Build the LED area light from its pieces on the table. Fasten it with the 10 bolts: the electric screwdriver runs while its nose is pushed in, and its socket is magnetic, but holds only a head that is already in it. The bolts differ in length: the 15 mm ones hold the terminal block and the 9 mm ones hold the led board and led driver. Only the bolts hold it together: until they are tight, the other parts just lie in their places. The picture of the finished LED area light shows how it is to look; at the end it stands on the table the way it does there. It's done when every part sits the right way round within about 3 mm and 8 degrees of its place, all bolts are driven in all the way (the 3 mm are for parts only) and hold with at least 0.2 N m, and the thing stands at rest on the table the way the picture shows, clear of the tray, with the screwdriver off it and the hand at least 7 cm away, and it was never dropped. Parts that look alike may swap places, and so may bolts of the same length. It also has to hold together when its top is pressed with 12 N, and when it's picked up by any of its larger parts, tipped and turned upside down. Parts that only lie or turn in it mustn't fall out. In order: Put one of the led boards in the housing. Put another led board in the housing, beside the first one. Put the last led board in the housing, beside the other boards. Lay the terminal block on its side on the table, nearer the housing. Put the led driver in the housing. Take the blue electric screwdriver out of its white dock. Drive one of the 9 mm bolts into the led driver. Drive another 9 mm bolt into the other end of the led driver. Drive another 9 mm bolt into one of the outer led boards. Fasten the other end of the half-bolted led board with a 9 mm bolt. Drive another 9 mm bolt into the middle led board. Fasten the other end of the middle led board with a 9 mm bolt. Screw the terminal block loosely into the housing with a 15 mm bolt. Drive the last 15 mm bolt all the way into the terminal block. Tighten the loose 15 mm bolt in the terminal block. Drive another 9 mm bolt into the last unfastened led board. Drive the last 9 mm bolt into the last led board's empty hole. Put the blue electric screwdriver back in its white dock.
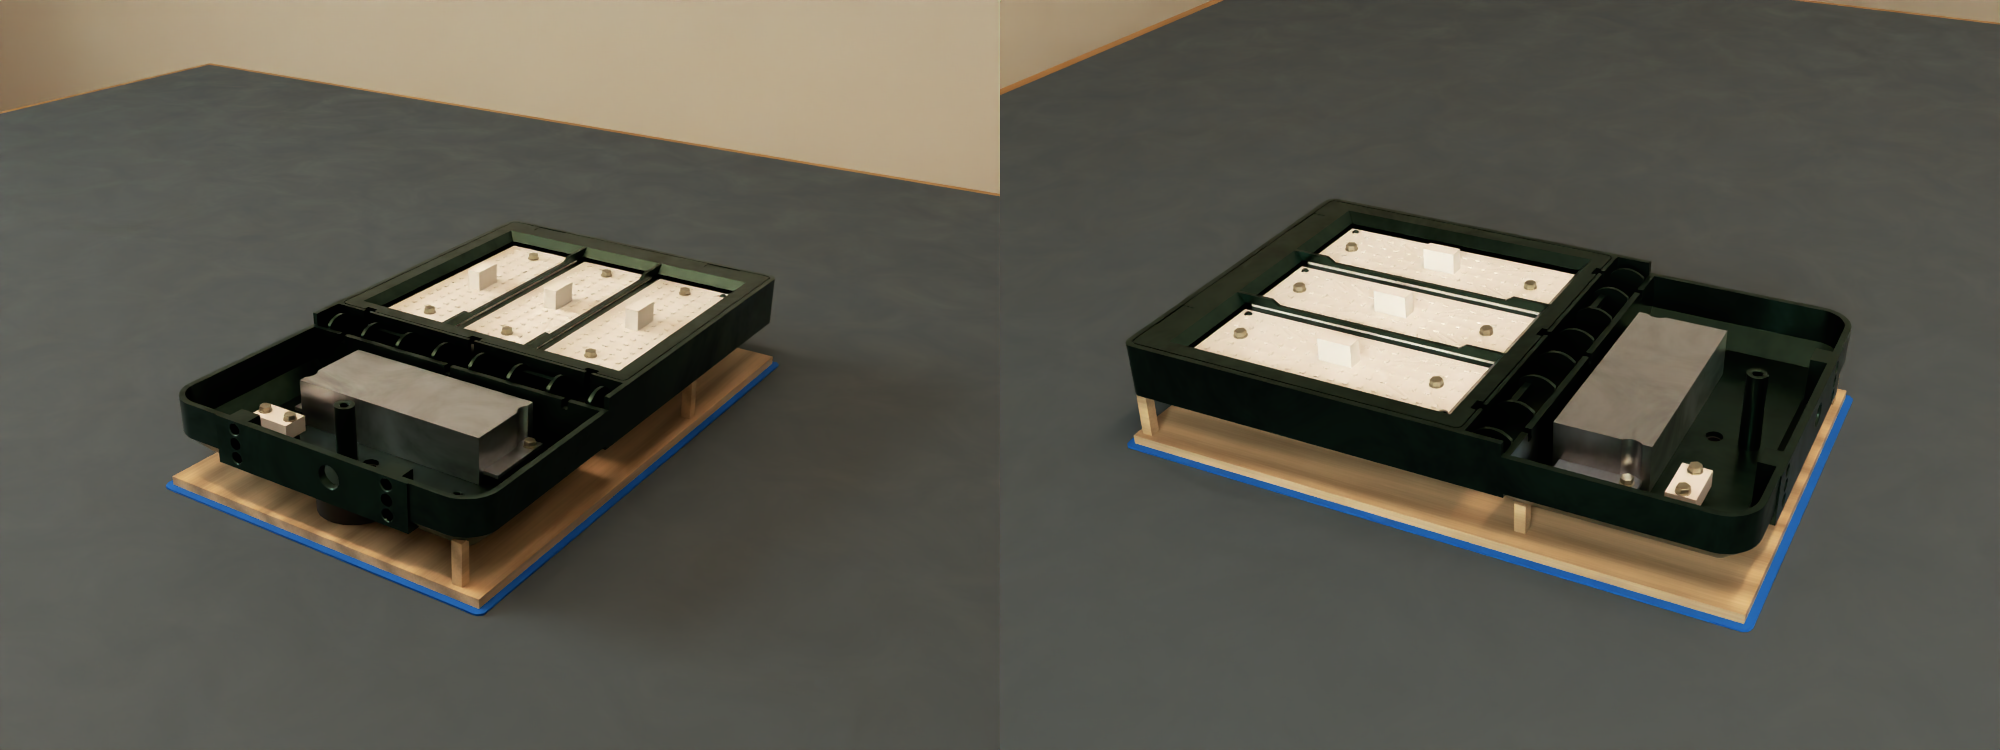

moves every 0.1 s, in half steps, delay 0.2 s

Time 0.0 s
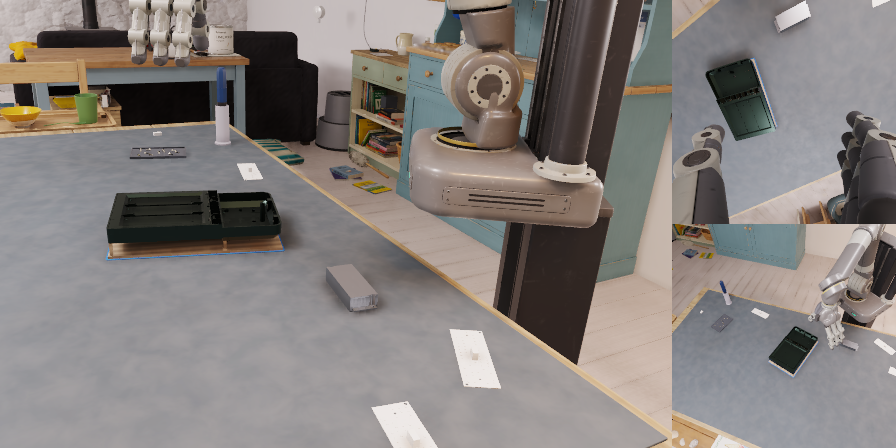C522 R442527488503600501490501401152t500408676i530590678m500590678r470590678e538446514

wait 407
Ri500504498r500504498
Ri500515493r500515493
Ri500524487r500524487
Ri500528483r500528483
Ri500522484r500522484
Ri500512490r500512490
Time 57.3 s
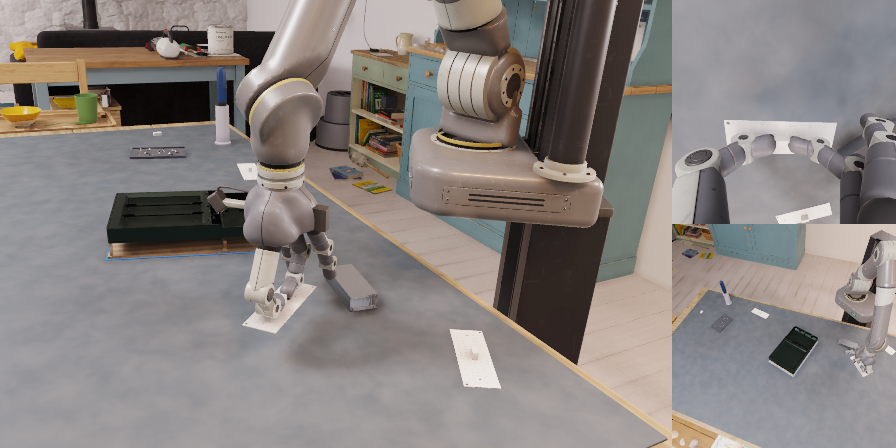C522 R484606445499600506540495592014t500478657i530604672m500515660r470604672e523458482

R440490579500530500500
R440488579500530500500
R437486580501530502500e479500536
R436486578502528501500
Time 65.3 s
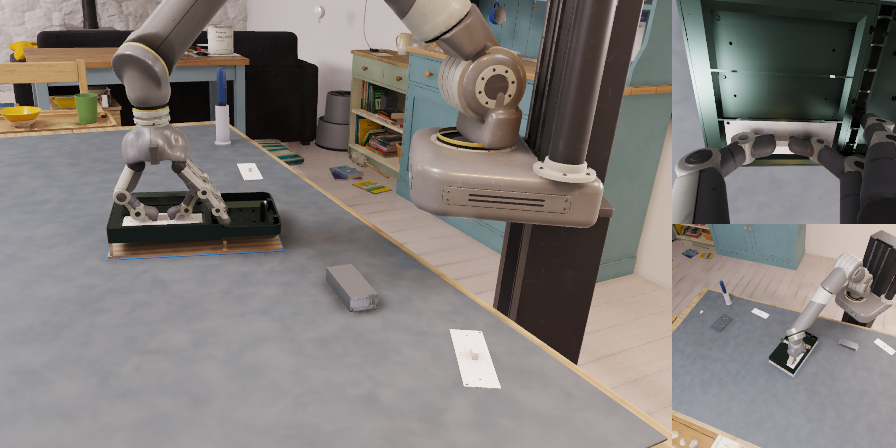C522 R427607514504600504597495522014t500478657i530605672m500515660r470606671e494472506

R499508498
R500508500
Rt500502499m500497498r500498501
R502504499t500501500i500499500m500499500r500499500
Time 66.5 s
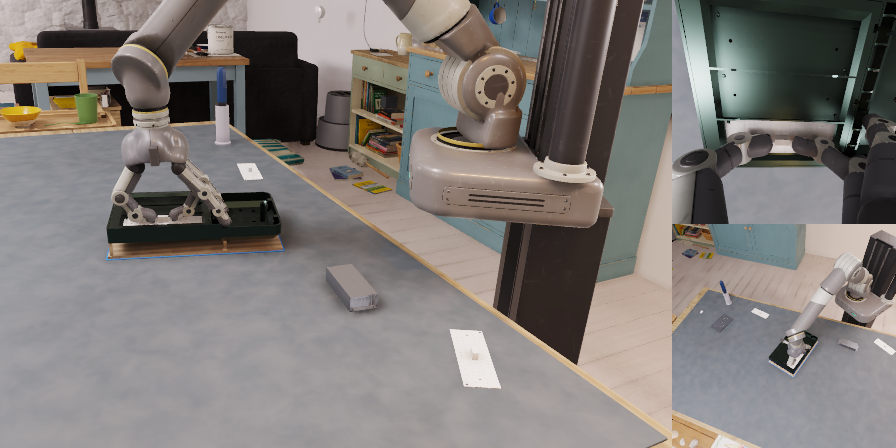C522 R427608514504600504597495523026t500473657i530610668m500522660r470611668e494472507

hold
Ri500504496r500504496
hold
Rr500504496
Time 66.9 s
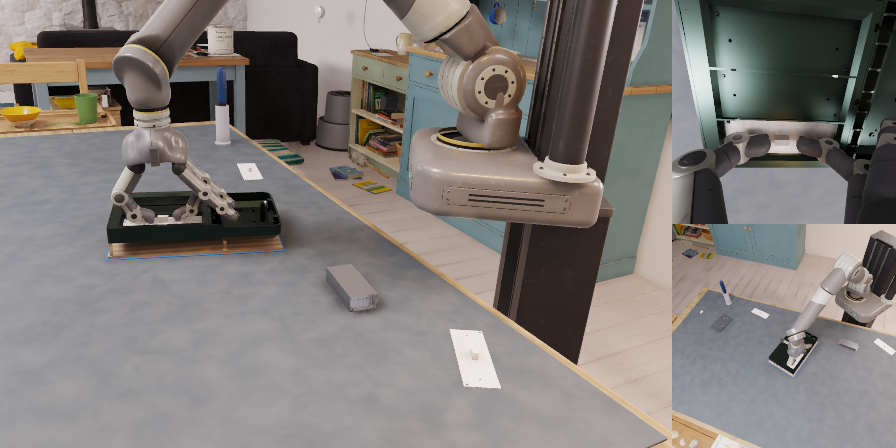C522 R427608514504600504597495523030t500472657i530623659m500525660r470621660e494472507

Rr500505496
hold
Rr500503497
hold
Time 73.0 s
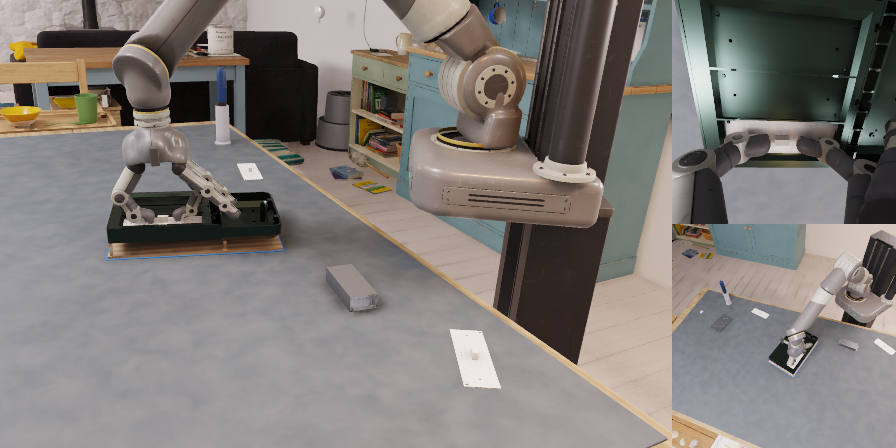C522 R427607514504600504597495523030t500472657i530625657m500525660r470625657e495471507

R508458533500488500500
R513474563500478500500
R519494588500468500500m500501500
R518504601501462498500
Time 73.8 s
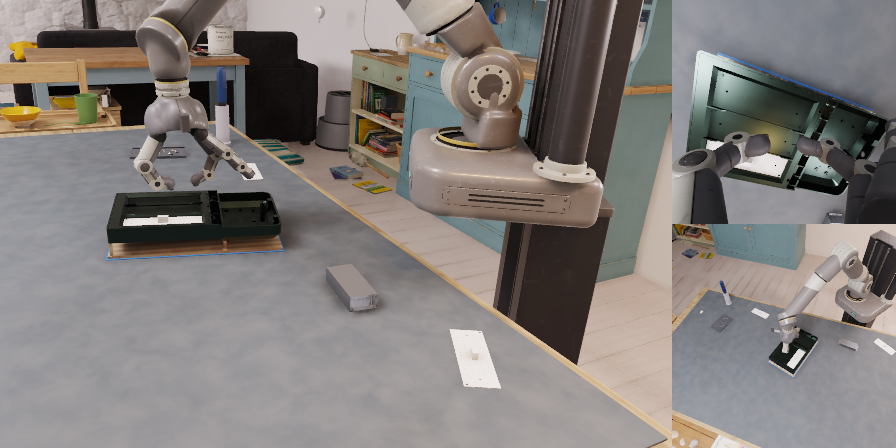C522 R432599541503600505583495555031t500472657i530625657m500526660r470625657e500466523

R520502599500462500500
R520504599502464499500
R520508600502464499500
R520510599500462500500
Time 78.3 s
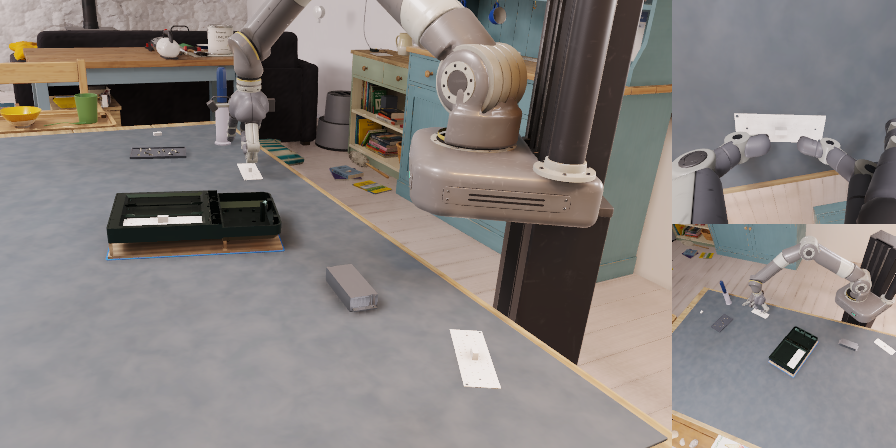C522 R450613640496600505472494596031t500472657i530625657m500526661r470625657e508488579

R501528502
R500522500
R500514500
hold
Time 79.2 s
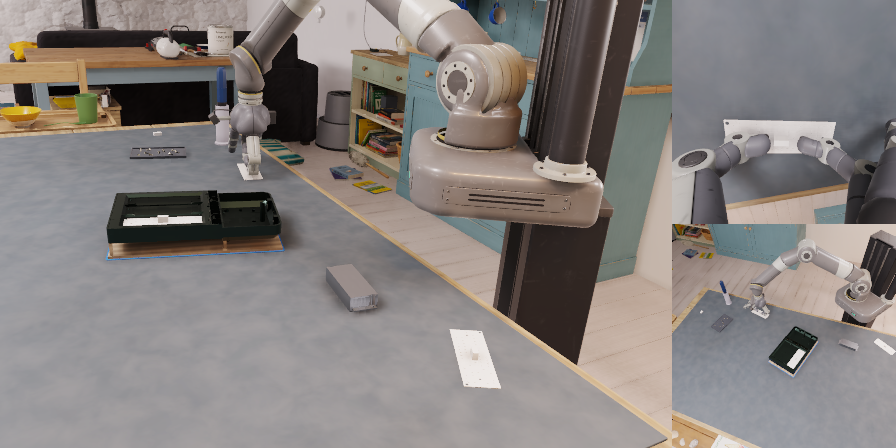C522 R450620640496600505472494596029t500473657i530625657m500525660r470625657e507492580

Rm500495500
Rt500503500m500495500
Rt500503500m500495500
Rt500504500m500495500
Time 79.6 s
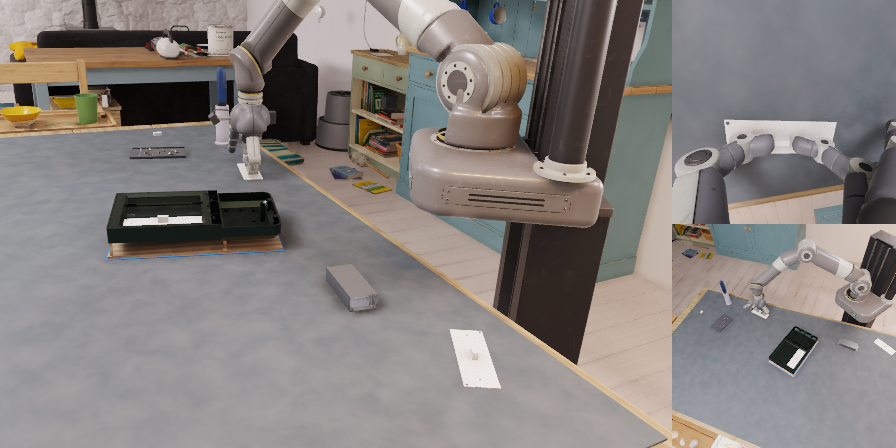C522 R450620640496600505472494596018t500477658i530625657m500518660r470625657e507492580

Rt500500499m500499499r500499501
Rt500501499i500495504m500497498r500495505
Ri500493506r500493506
Rt500503499i500493506m500495498r500493506
Ri500492506r500492506
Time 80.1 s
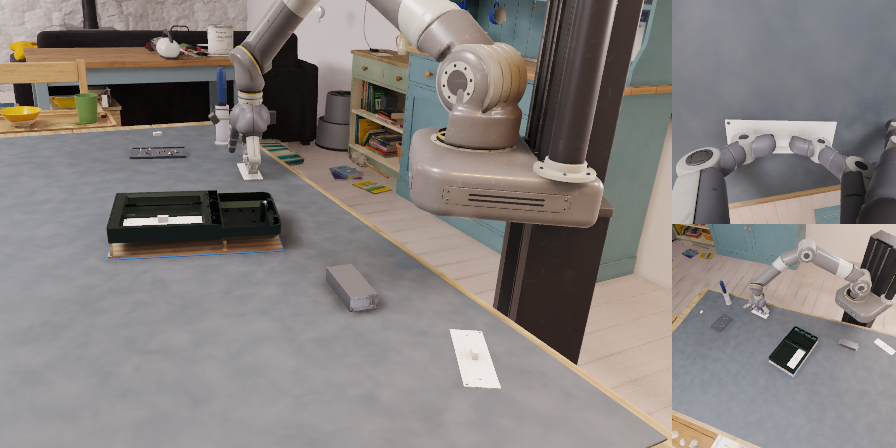C522 R450620640496600505472494596015t500478658i530622659m500516660r470623659e507492580

Ri500492506r500492506
Ri500492506r500493505
R500496500i500492505r500493504
R502494499i500493504r500495503e507496502
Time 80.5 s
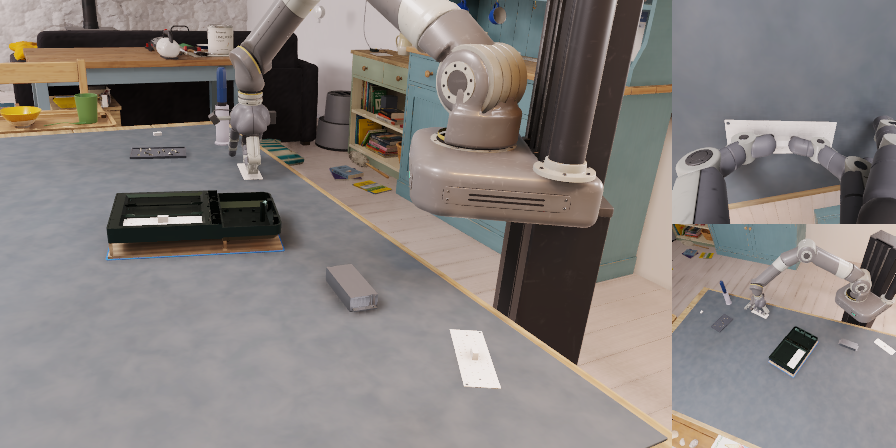C522 R450620640496600505472494596014t500479658i530613666m500515660r470613666e507492580

R502490499i500495503r500495503
R502486499r500496502
R500482500
R498482501i500499501
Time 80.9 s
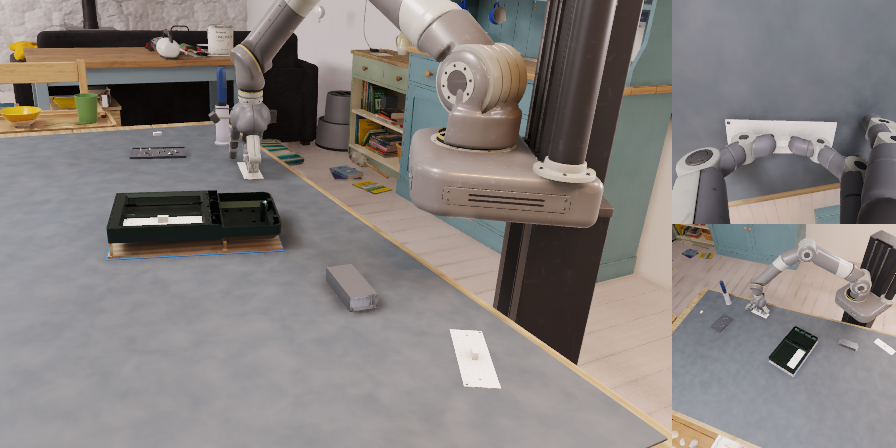C522 R451619640496600505472494596014t500479658i530606671m500515660r470607670e508490580

R498488501
R500496500
hold
hold
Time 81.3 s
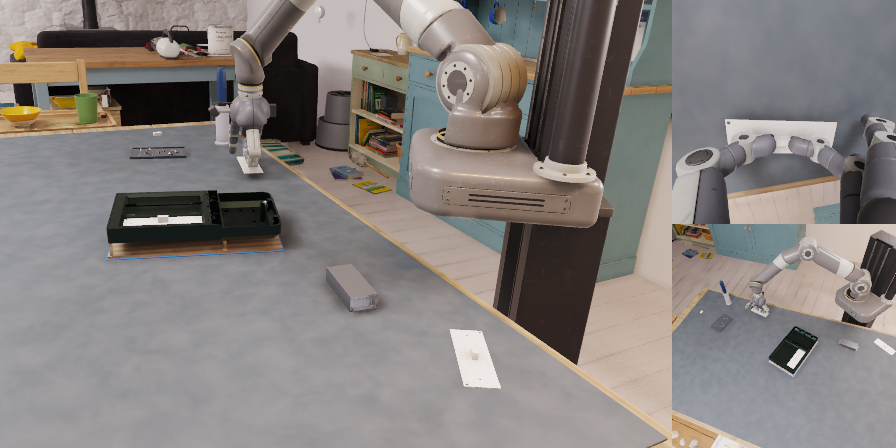C522 R450616640496600505472494596014t500479658i530605672m500515660r470604671e508489580

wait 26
R499494498
R501486498
R497482482500494500500
R488482462500484500500
R481482437500474500500
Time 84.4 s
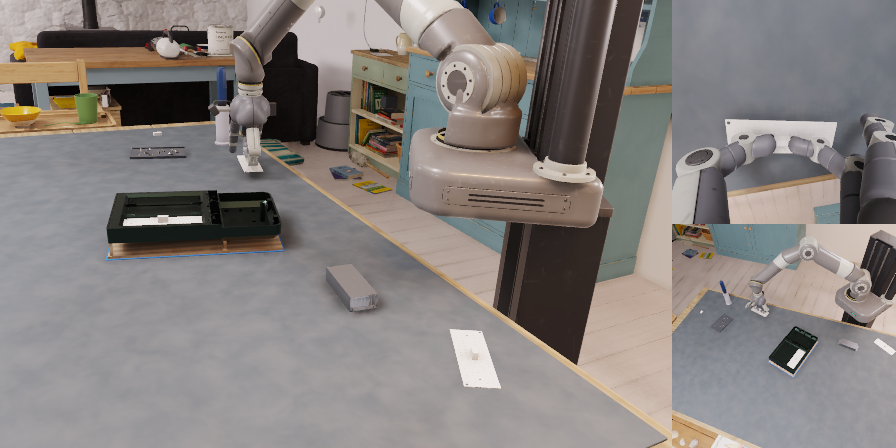C522 R450614640496600505472494596014t500479658i530605672m500515660r470604671e509487579

R477482417499468498500
R478478408499464498500
R479474404500464500500
R480474406500464500500e511462467
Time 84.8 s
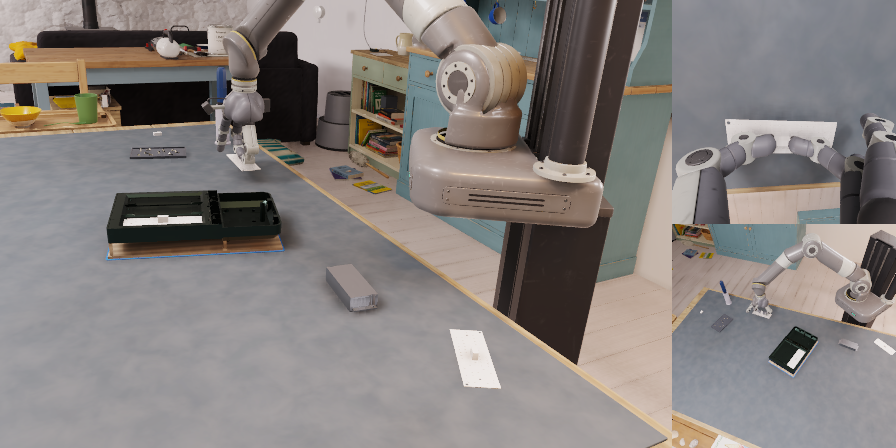C522 R446610625495600504452494588014t500479658i530605672m500515660r470604671e509479571

R478476406499462498500
R476478407499462498500
R475480405498464501500
R475478405498464501500
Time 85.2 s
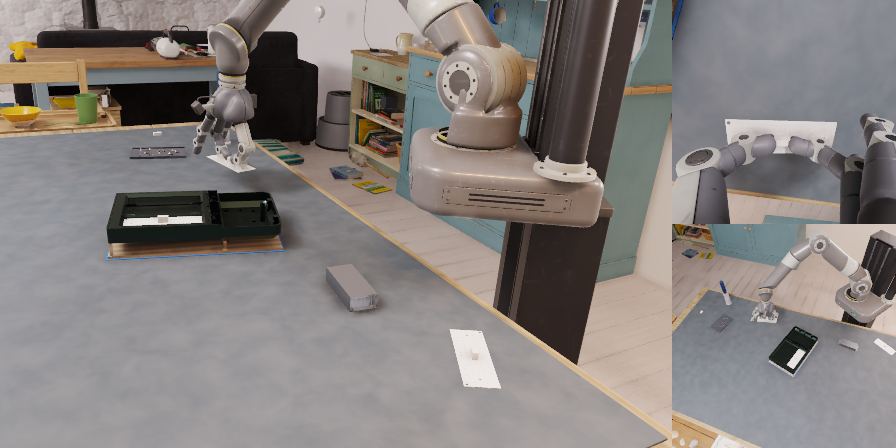C522 R441604604494600503429494570014t500479658i530604672m500515660r470604671e511472563

R476476407498462499500
R474478408499462498500
R476484407500464500500
R473488404498462501500
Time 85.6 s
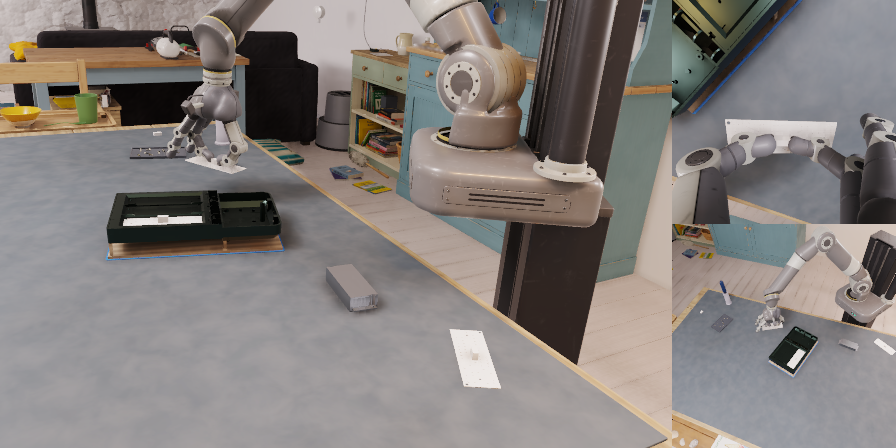C522 R435599583493600501412494547014t500479658i530604672m500515660r470604671e511467556

R475492403498462499500
R475496403499462498500e488500481
R477498403500462500500
R477502403498462501500
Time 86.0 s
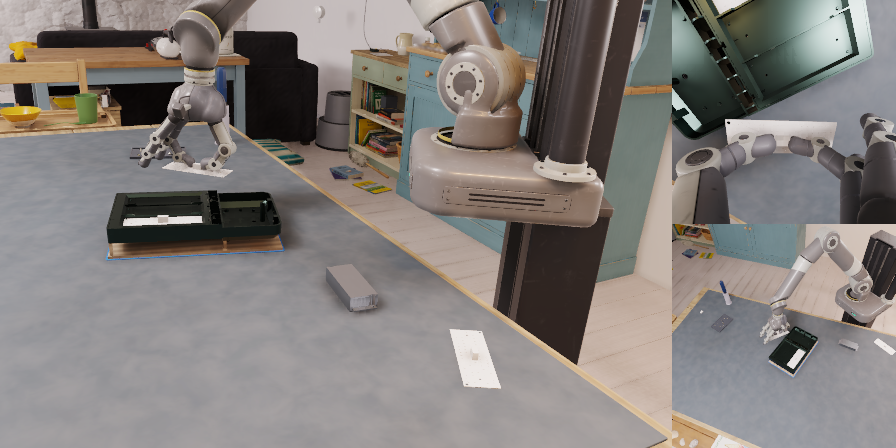C522 R429597561494600499402494519014t500479658i530604672m500515660r470604671e509466550

R475506403498462501500
R476512413500466500500
R479514425500472500500
R486518448498482501500
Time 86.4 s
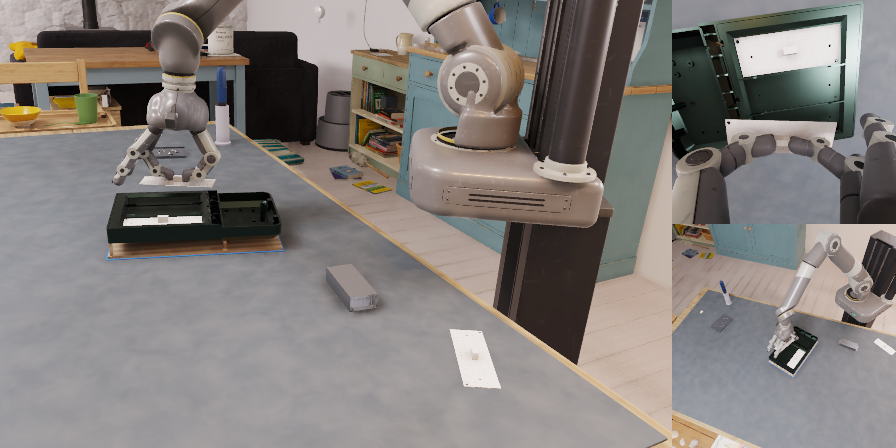C522 R423598539495600497401494490014t500479658i530605672m500515660r470604671e504467545

R496526478498492501500
R501524496
hold
hold
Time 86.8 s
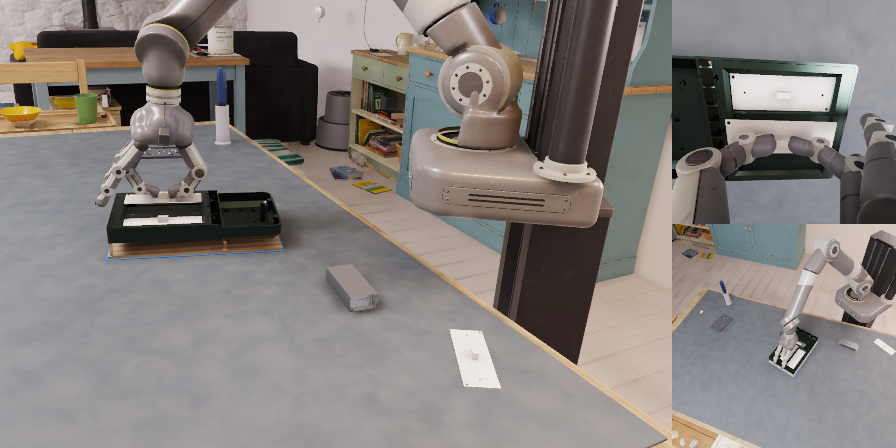C522 R421603530495600496403494478014t500479658i530604672m500515660r470604671e500470544

hold
hold
hold
hold
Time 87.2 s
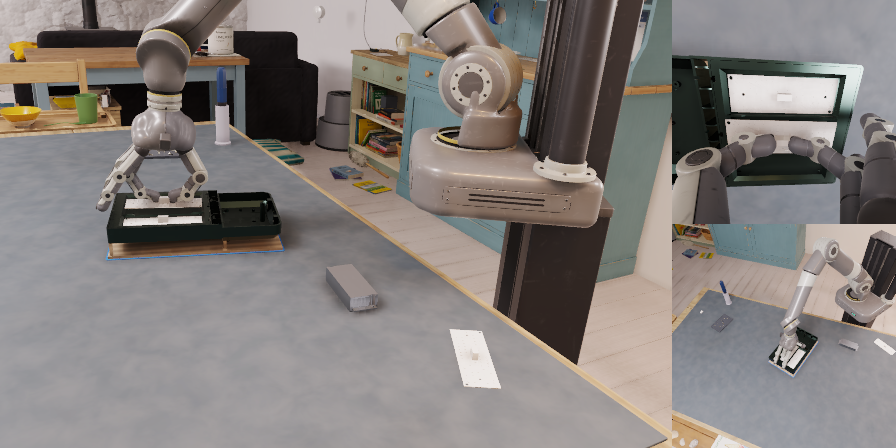C522 R421603530495600495403494478014t500479658i530604672m500515660r470604671e500470544

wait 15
Rm500497499
hold
hold
Rt500503498m500496498
hold
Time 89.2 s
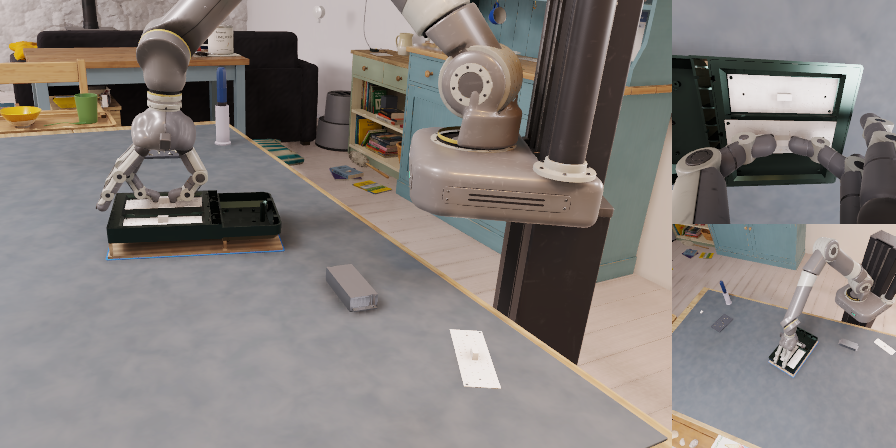C522 R421603530495600495403494478014t500479658i530604672m500516660r470604671e500470544

hold
Rt500503499
hold
hold
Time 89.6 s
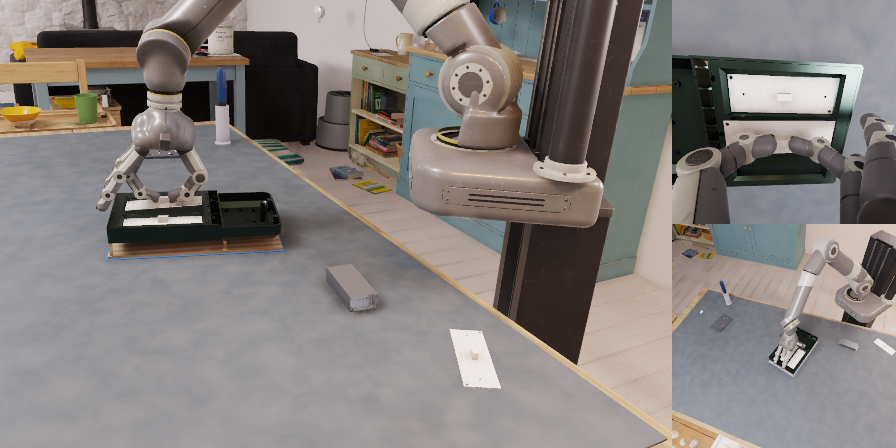C522 R421603530495600495403494478013t500479657i530604672m500516660r470604671e500470544

Rm500495498
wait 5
R499502502502498499500
hold
R498506501499500498500
R498510501499500498500
R498514501
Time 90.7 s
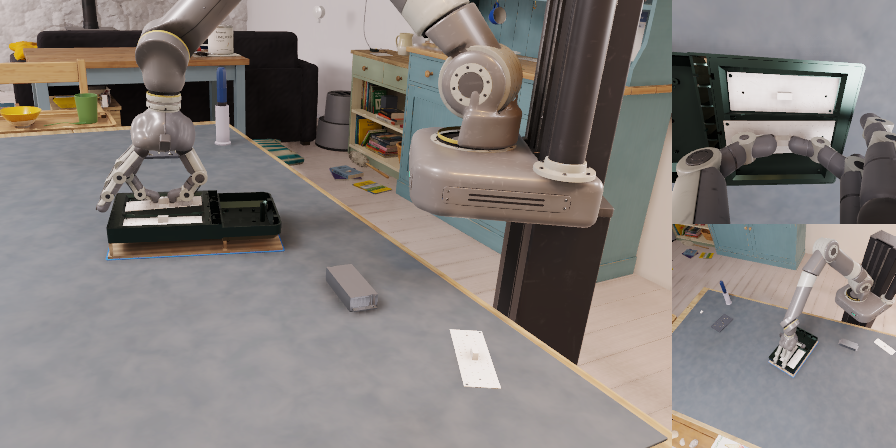C522 R421604530496600496403495477013t500479657i530604672m500516660r470604671e499471544

R499514498
R501510498
Rt500502499
R500500500
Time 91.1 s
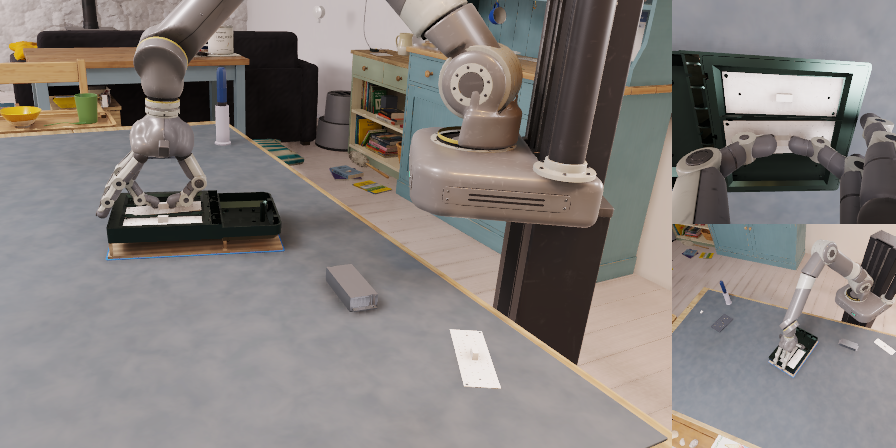C522 R421607530496600496403495477013t500479657i530604672m500516660r470604671e498473544

hold
hold
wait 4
R501502502
R499506502
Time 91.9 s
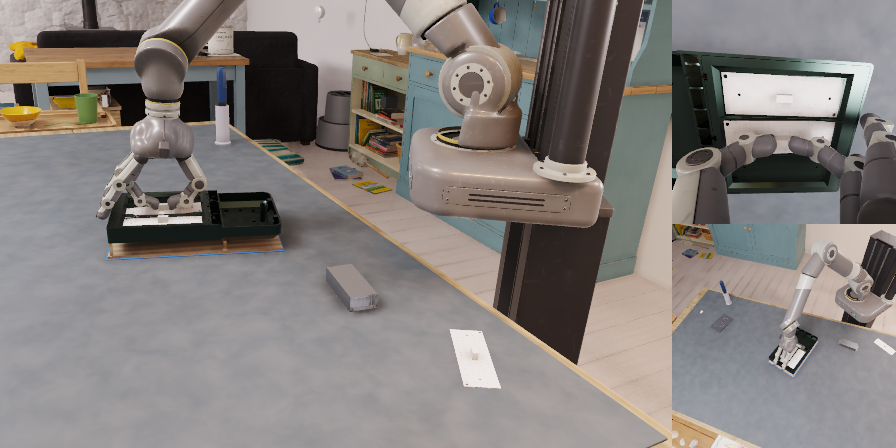C522 R421607530496600496403495477013t500479657i530604672m500515660r470604671e498473544

R499508502
R500506500
R500504500
hold
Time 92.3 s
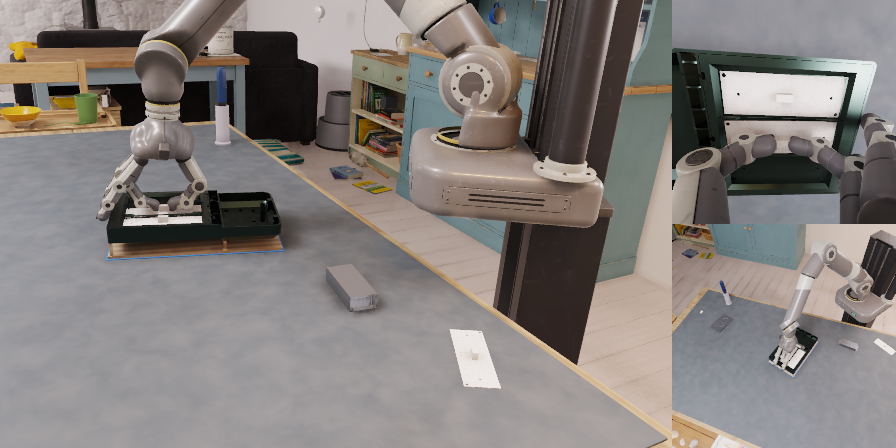C522 R420608530496600496403495477013t500479657i530604672m500515660r470604671e497473544

Rt500501500m500498499
R500502500t500499500m500501500
R500500500t500498500m500502500
Rt500497500m500503500
R499500498t500496500m500504500
Rt500492502i500507495m500509500r500508496
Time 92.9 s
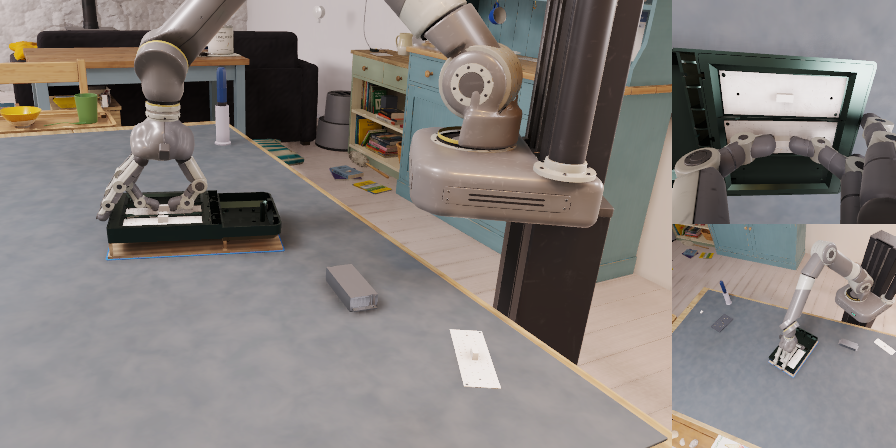C522 R421608530496600496403495477016t500477657i530604672m500517660r470604671e497473544

R500498500t500492502i500514491r500513492
Rt500492502i500515489m500505500r500514490
Rt500494501i500512491r500512491
Rr500509493
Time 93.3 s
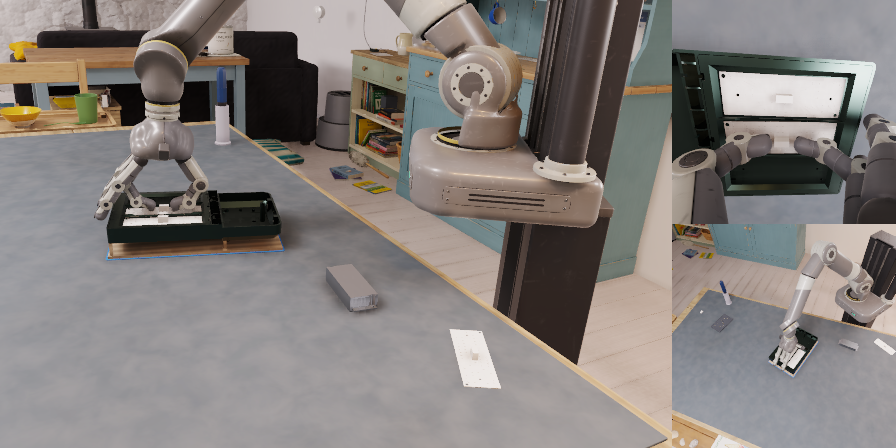C522 R420608530496600496403495477030t500471658i530614666m500525660r470613666e497473544

Rt500497500i500507494
Rt500499500i500505496r500502498
Ri500504496
Rt500501500i500502498
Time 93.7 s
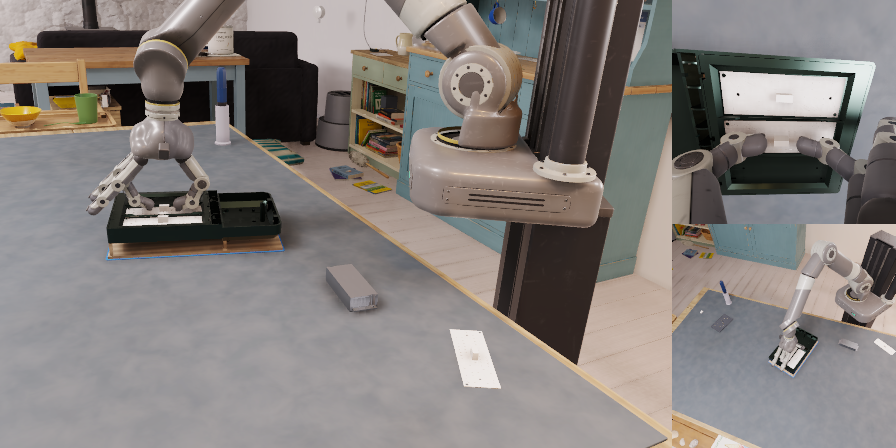C522 R420608530496600496403495477035t500467658i530622660m500525660r470624658e497473544

Rr500503497
Rt500502500
Rt500502500
Rt500502500
Rt500502500
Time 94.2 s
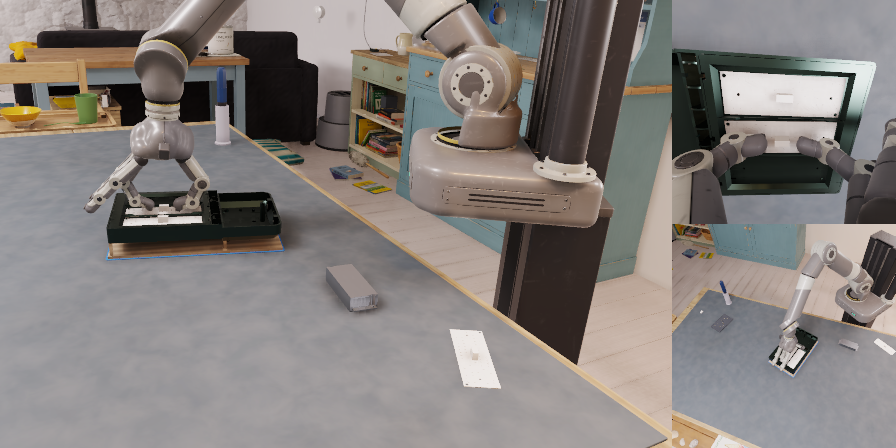C522 R420608530496600496403495477033t500469658i530625657m500525660r470622659e497473544

hold
Rt500502500
hold
hold
hold
hold
Rt500499500
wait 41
Rt500499501
hold
hold
hold
hold
hold
hold
hold
hold
hold
Rt500500499
hold
hold
hold
Rt500502500
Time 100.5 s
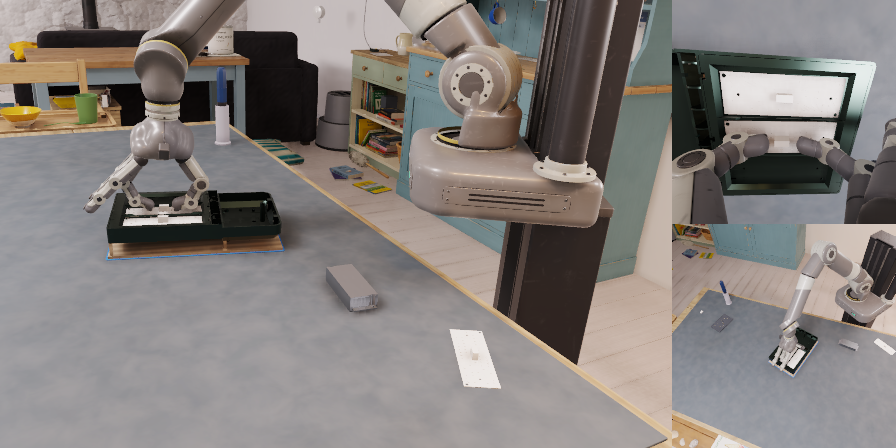C522 R420608530496600496403495477032t500470657i530625657m500525660r470622659e497473544

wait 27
Rt500499500m500501500
R500498500
R500494500
R500488500
R502482499
